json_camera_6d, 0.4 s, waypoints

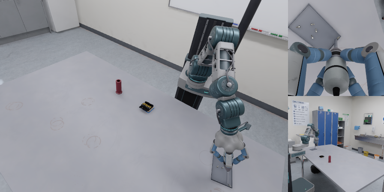R 357 271 680, 21 87 44, -39 48 -78, 29, tips 0 -24 155, 24 0 155, 0 24 154, -24 0 155. Base. Camera 785, 7 -74 -67
{"arm": {"position": [0.357, 0.271, 0.680], "rotation": [0.896, 0.004, -0.445, -0.391, 0.484, -0.783], "gripper": 0.029, "thumb": [0.000, -0.024, 0.155], "index": [0.024, 0.000, 0.155], "middle": [0.000, 0.024, 0.154], "ring": [-0.024, 0.000, 0.155]}, "base": [0.000, 0.000, 0.000]}

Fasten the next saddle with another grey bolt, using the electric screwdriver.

{"arm": {"position": [0.318, 0.262, 0.727], "rotation": [0.782, -0.301, -0.546, -0.432, 0.371, -0.822], "gripper": 0.015, "thumb": [0.000, -0.005, 0.144], "index": [-0.010, 0.003, 0.133], "middle": [0.000, -0.009, 0.133], "ring": [0.010, 0.003, 0.132]}, "base": [0.000, 0.000, 0.000]}
